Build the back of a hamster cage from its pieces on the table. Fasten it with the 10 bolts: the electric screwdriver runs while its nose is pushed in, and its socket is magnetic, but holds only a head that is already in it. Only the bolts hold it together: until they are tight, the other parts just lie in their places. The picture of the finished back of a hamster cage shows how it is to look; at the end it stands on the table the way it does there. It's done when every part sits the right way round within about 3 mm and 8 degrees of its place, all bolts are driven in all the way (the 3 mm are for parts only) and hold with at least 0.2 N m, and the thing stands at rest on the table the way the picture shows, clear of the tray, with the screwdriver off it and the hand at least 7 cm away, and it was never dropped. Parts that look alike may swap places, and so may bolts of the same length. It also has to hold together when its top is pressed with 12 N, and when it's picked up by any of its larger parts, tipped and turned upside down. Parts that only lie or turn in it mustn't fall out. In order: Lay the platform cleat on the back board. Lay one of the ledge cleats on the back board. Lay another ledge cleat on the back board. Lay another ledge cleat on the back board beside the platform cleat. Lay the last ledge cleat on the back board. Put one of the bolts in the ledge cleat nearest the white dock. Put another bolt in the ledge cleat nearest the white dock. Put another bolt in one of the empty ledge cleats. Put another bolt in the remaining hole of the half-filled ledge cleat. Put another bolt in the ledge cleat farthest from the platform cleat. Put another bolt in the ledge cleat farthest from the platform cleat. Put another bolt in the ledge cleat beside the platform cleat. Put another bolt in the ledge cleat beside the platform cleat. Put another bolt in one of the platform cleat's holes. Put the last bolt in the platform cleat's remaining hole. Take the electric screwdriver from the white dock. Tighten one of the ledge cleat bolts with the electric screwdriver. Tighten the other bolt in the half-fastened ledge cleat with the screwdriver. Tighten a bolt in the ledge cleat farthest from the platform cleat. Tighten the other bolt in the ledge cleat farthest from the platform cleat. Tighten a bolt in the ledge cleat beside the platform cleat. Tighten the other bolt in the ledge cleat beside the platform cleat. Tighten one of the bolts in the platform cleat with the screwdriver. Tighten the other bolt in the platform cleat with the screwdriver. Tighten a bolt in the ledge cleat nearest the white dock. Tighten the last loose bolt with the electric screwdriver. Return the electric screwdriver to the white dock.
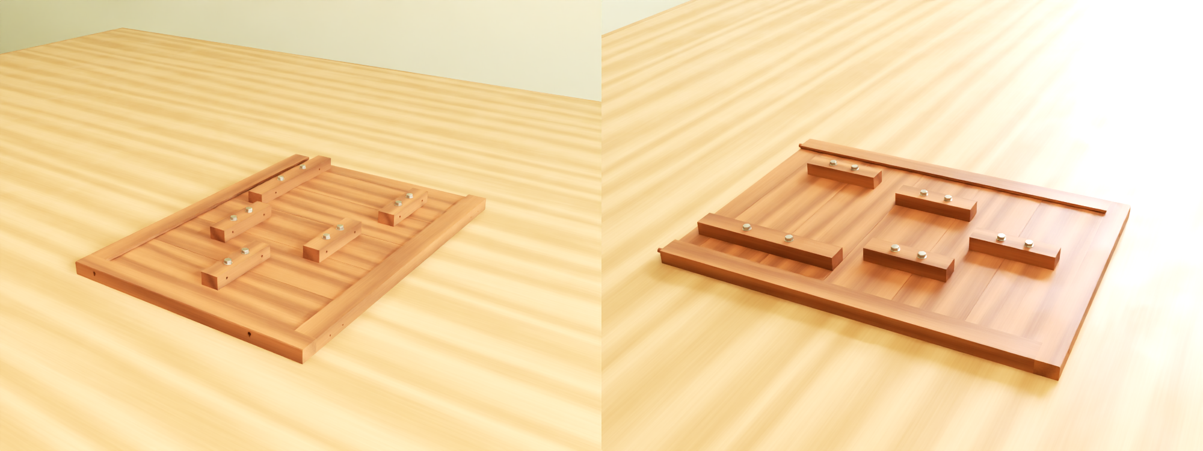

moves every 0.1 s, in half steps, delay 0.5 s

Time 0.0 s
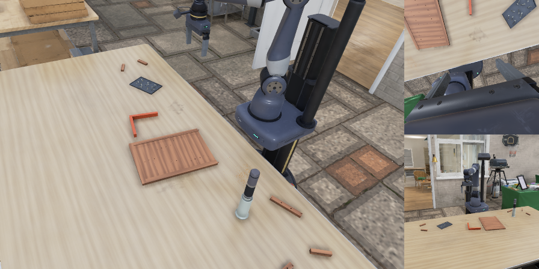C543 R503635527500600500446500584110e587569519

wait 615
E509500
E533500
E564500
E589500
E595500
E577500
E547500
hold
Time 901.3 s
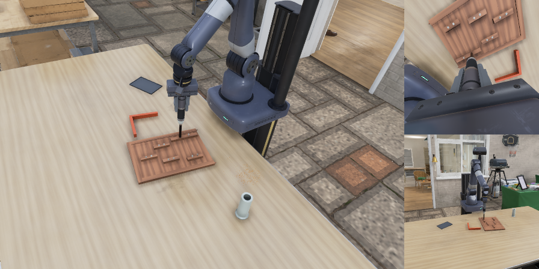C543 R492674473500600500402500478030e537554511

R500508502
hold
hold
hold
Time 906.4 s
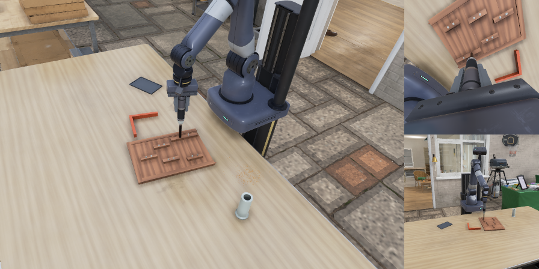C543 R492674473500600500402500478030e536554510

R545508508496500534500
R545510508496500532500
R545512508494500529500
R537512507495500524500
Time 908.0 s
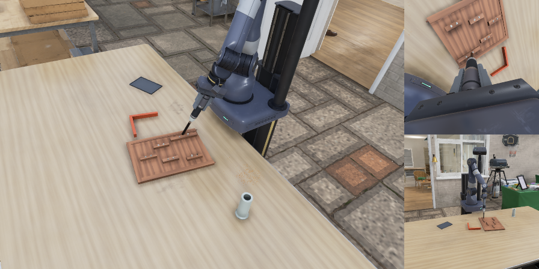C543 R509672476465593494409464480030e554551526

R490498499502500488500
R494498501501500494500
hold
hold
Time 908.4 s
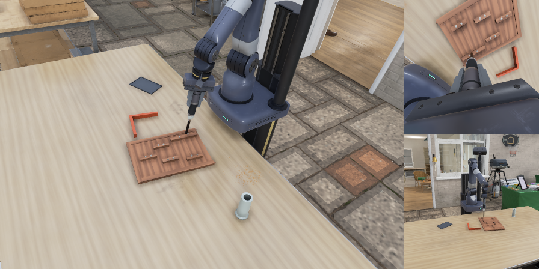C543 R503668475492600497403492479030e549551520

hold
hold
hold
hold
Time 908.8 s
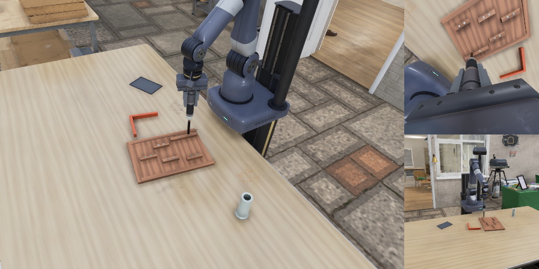C543 R501668475501600499402500479030e546552518

hold
hold
hold
hold
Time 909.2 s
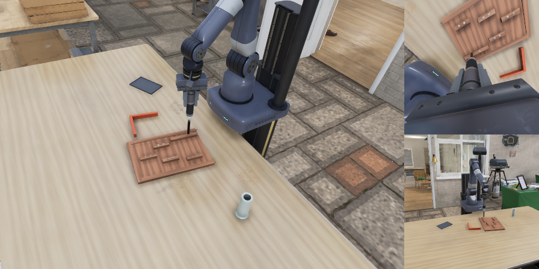C543 R501668475500600499402500479030e546552517

hold
hold
hold
hold
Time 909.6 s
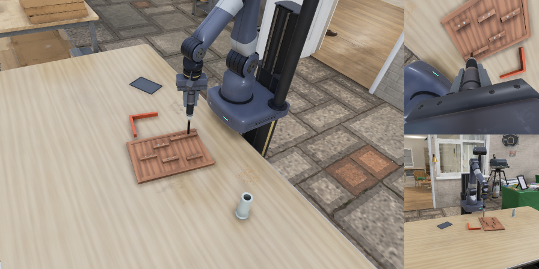C543 R501668475500600499402500479030e546552518

hold
hold
hold
hold
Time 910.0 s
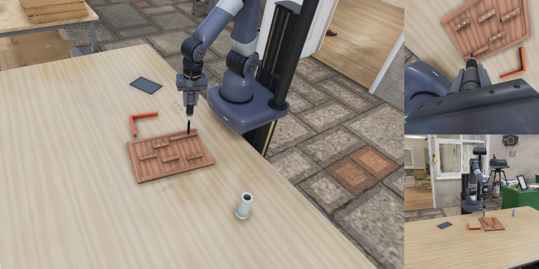C543 R501668475500600499402500479030e546552517

hold
hold
hold
hold
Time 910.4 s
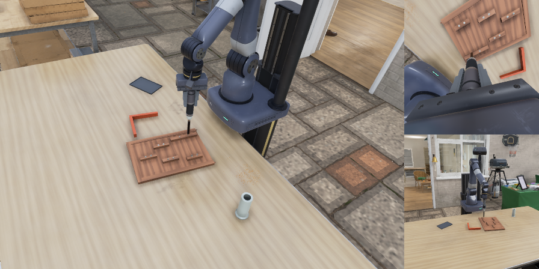C543 R501668475500600499402500479030e546552517

hold
hold
hold
hold
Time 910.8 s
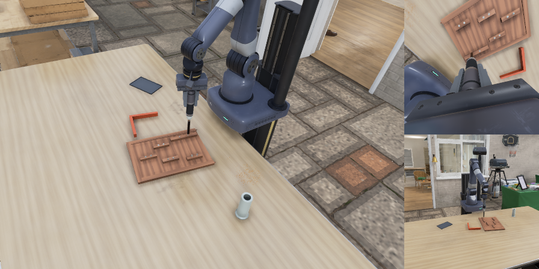C543 R501668475500600499402500479030e546552517

hold
hold
hold
hold
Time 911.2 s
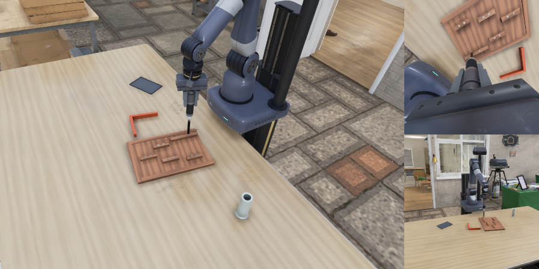C543 R501668475500600499402500479030e546552517

hold
hold
hold
hold
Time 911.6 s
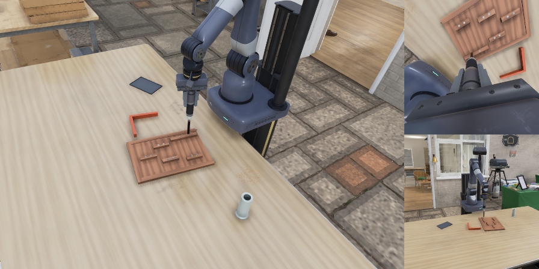C543 R501668475500600499402500479030e546552517

hold
hold
hold
hold
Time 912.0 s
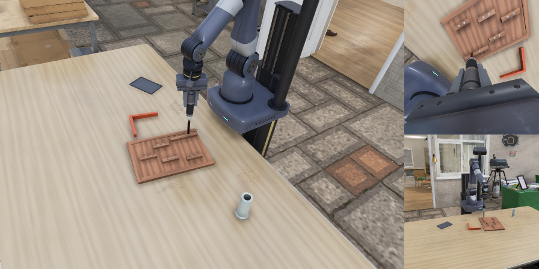C543 R501668475500600499402500479030e546552517

hold
hold
hold
hold
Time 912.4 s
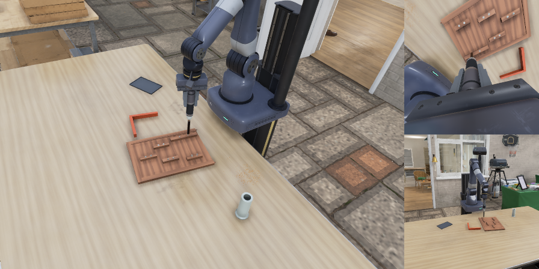C543 R501668475500600499402500479030e546552517

hold
hold
hold
hold
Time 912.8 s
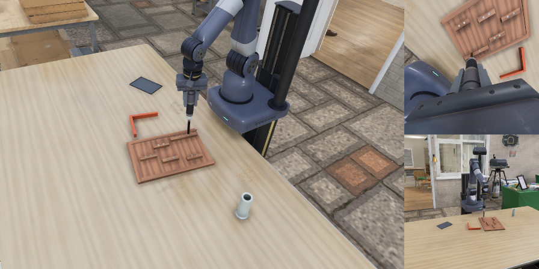C543 R501668475500600499402500479030e546552517

hold
hold
hold
hold
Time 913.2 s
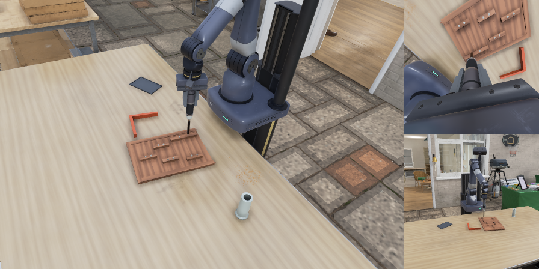C543 R501668475500600499402500479030e546552517

hold
hold
hold
hold
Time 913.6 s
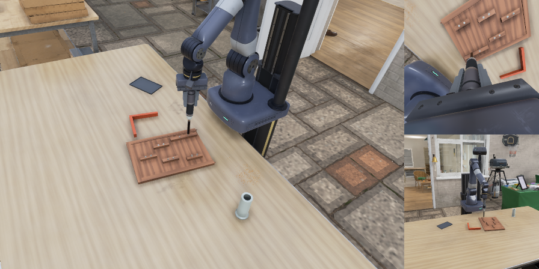C543 R501668475500600499402500479030e546552517

hold
hold
R499500506
R499504510
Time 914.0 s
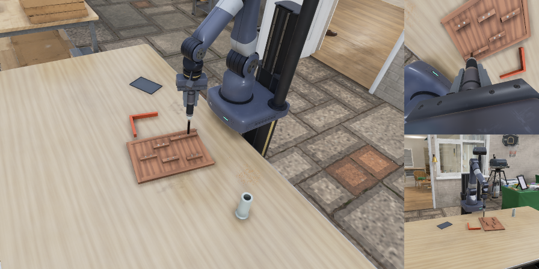C543 R501668475500600499402500479030e546552517

R499504510
R499504510
R501504510
R501504506
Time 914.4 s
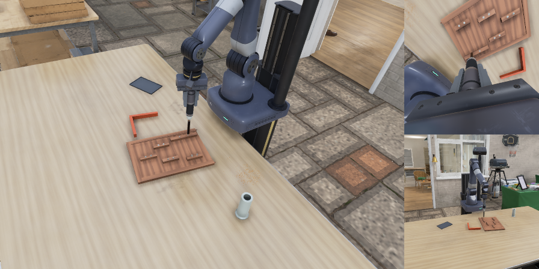C543 R501668475500600499402500479030e546552517

R500504502
R500506502
R500508502
R500508502
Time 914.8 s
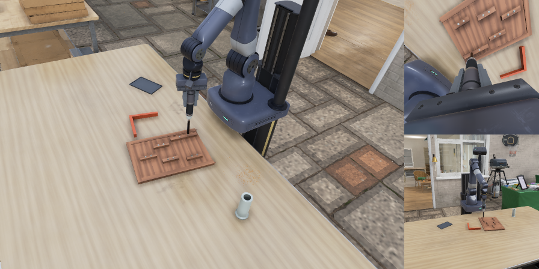C543 R501670477500600499402500479030e546552518

R500510502
R500510502
R500508502
R500508502
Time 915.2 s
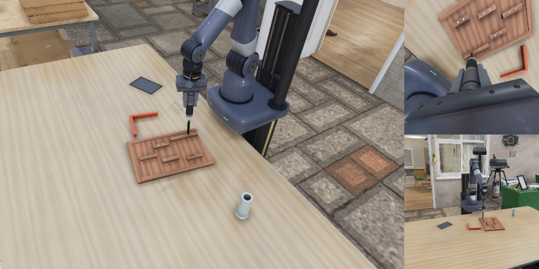C543 R501671477500600499402500479030e545552517

hold
hold
R500506502
hold
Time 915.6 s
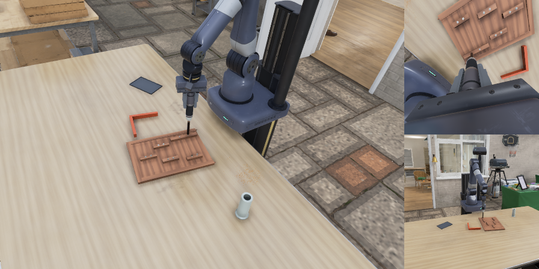C543 R501672477500600499402500479030e544552516

R500508502
hold
hold
hold
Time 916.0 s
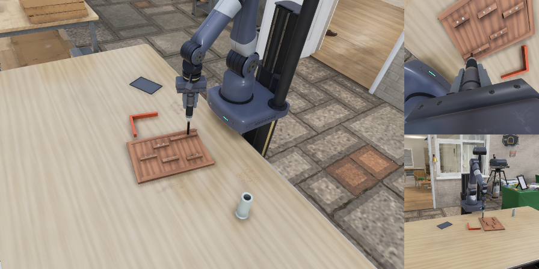C543 R501673477501600499402500479030e544552516

hold
hold
hold
R500508502
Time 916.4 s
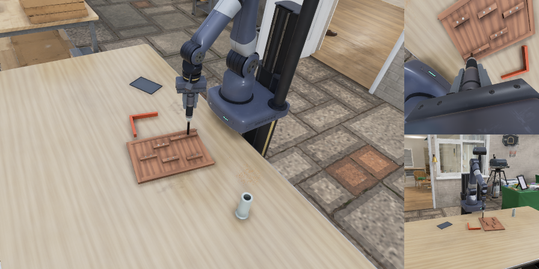C543 R501673477501600498402500479030e543552516

hold
hold
hold
hold
